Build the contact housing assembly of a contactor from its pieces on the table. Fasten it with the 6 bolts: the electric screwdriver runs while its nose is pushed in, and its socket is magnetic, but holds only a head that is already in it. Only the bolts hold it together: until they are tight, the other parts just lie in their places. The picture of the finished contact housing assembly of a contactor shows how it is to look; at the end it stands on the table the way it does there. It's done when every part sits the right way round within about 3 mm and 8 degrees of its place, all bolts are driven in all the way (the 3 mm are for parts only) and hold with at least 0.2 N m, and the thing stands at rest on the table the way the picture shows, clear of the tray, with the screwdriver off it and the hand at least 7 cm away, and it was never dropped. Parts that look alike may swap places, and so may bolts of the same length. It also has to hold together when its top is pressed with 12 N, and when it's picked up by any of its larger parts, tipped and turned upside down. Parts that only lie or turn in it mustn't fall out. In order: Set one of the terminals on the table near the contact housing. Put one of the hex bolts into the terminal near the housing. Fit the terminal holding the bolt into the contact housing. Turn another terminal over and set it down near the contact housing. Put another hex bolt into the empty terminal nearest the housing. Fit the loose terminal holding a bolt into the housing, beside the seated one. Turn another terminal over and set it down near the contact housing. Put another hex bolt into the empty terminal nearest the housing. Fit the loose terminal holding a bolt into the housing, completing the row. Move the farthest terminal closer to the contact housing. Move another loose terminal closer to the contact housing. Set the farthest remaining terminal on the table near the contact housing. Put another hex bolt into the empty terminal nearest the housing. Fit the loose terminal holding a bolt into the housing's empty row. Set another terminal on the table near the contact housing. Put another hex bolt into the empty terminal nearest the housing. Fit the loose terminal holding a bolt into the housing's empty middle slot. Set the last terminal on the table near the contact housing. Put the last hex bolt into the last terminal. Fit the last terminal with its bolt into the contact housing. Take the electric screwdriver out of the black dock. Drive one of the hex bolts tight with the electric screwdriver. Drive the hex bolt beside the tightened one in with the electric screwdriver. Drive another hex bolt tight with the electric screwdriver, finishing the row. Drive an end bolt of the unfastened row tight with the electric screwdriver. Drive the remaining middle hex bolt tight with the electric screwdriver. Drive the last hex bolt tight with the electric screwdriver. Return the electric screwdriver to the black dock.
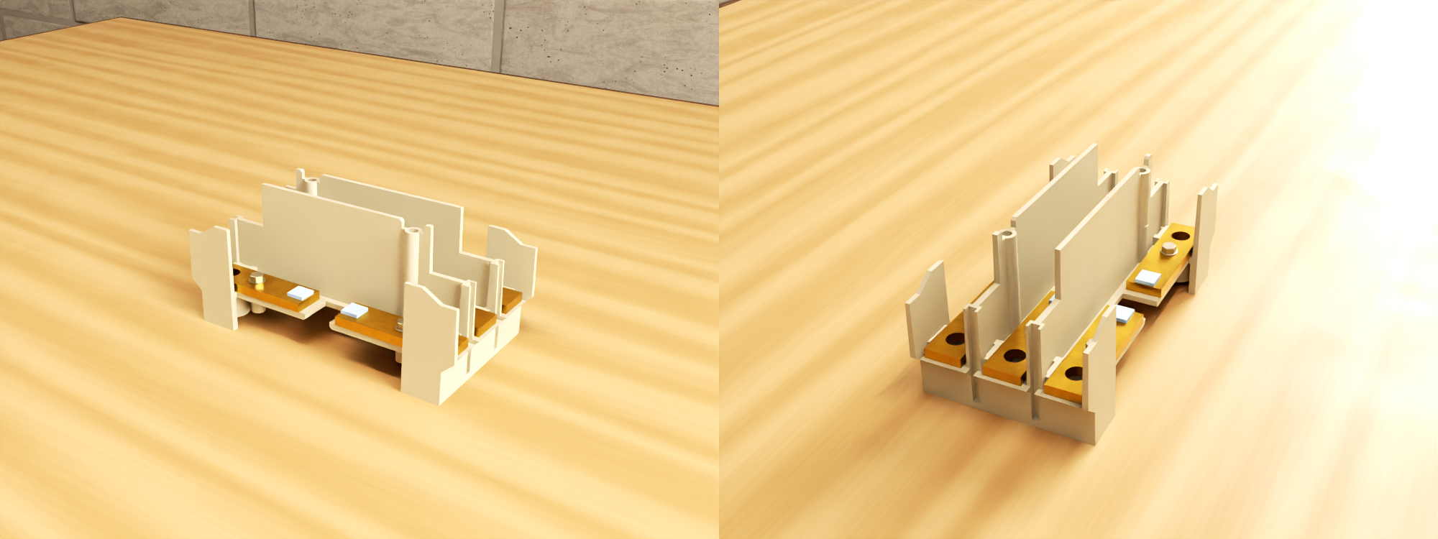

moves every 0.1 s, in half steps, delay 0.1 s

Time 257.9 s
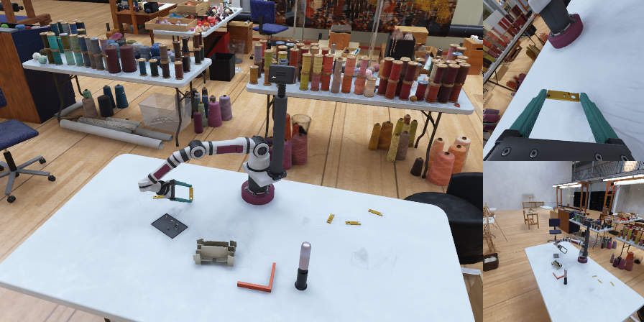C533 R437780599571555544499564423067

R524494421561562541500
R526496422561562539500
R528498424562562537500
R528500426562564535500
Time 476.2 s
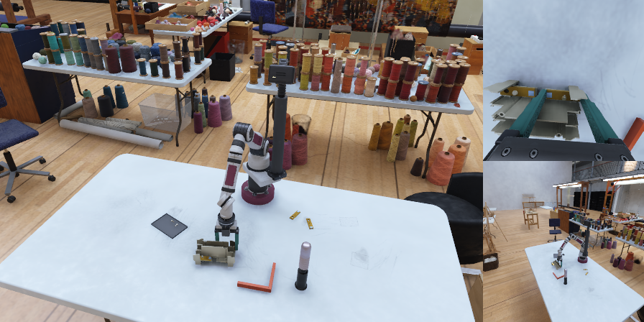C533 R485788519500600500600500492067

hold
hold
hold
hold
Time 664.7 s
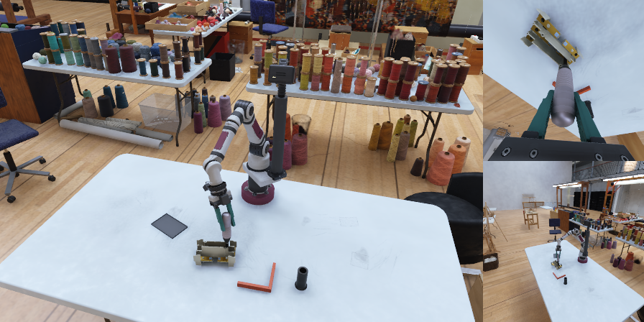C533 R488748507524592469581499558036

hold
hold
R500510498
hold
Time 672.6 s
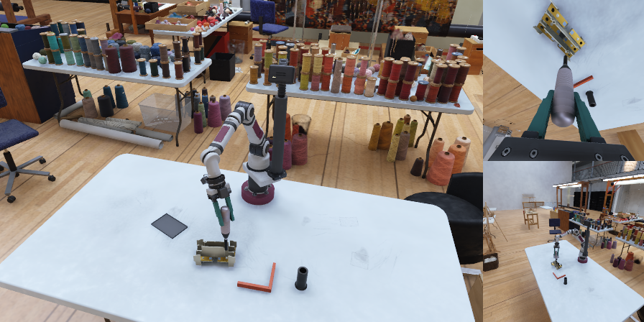C533 R487734499524592469581499558036

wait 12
R500500502
R500508502
R502518500500500502500
R502528500
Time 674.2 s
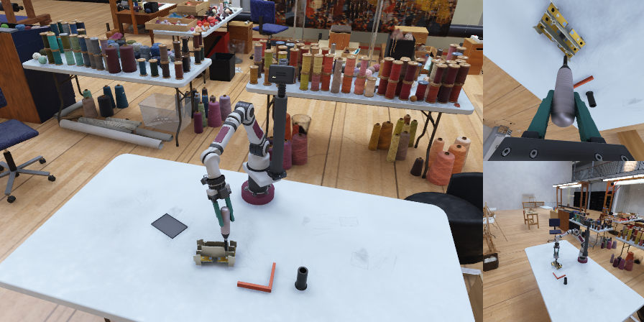C533 R487735499524592469581499558036

R500532500
R500532502
R500530502
R500524502
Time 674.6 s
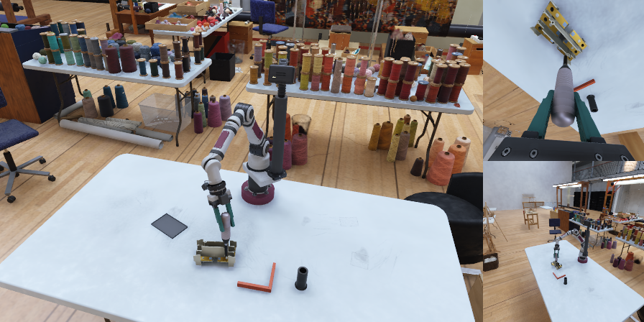C533 R487742499523592469581499558036

R500516500
R500508500
R500504500
R502502500
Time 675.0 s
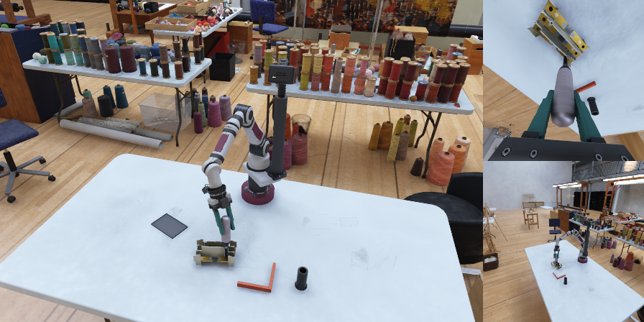C533 R487745499523592469581499558036

R502502500
R504504503
R503504505
R503504507
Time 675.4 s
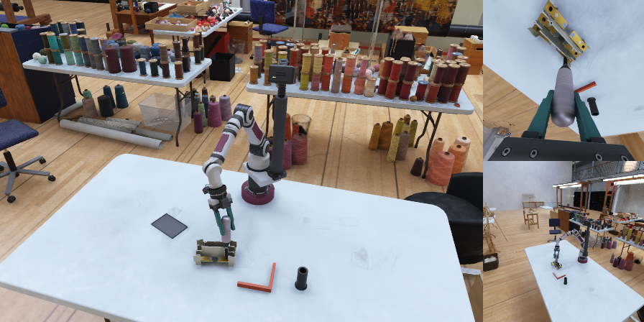C533 R488746500523592468581500558036

R497502505
R493502503
R492502500
R493502496
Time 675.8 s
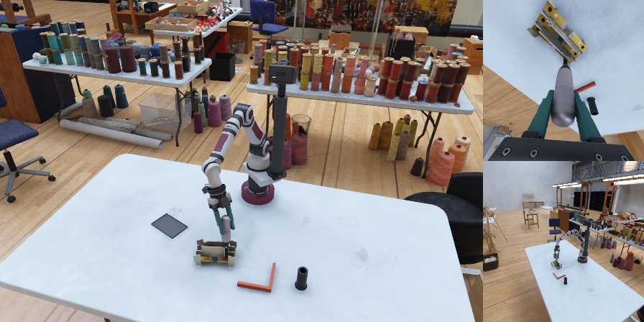C533 R487746500524592468581499558036

R495502495
R500502492
R502498492
R504498493
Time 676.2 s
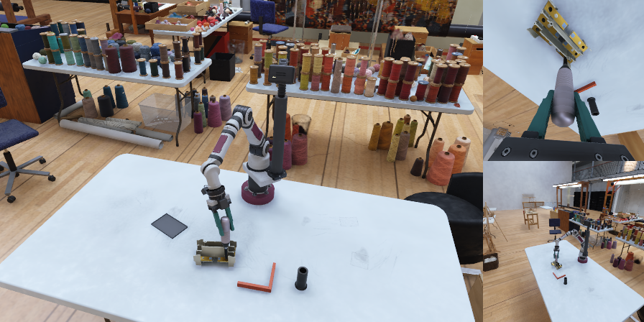C533 R487746499524592469581498558036

R507498497
R508498500
R507498504
R501498504
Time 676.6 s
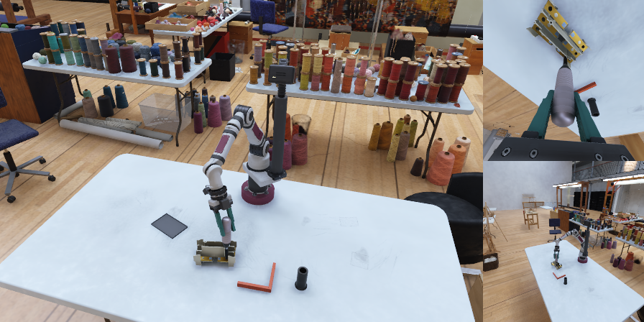C533 R488746499522593470581500558036

R493496503
R491496502
R496496501
R500498500
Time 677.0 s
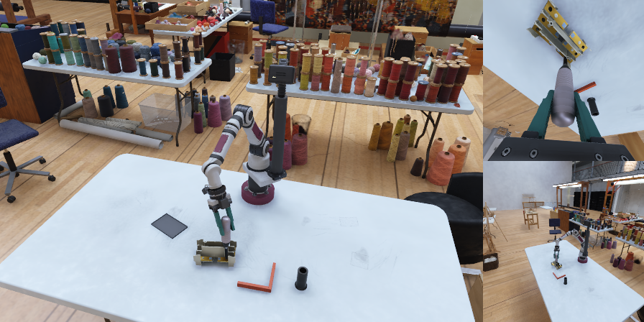C533 R487746500524592469581499558036

R502498500
hold
hold
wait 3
R500502500
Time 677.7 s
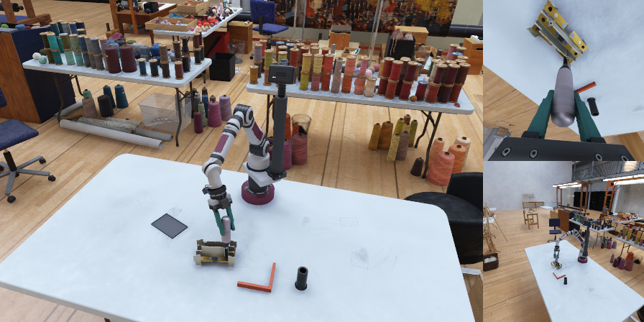C533 R488746500523592469581499558036

R500504500
R498506500
R498508500
R500508500
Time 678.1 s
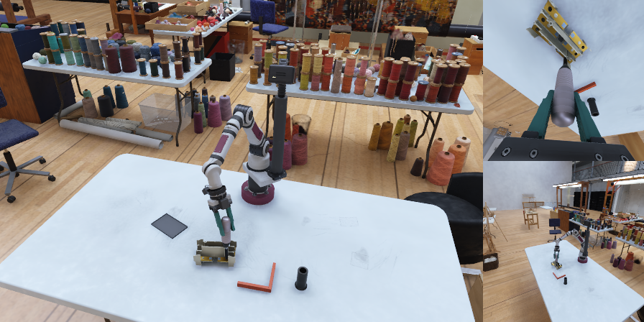C533 R487747499523592469581499558036

R500508500
R500508500
hold
R500508500
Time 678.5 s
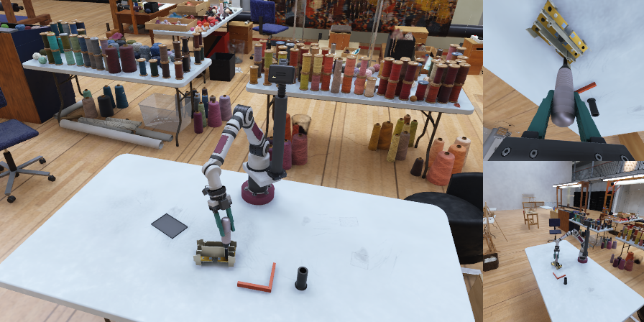C533 R488747500523592469581499558036

hold
R500508500
R500508500
hold
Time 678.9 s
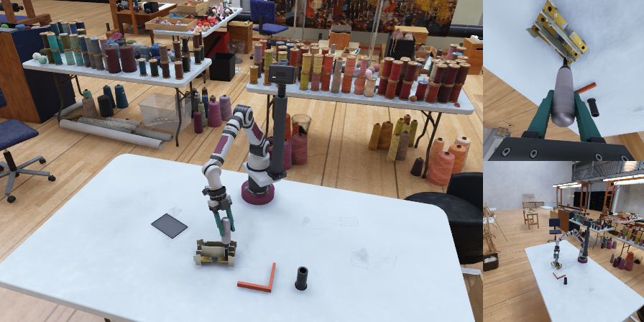C533 R488748500523592469581499558036

R500508500
R500508500
hold
R500508500
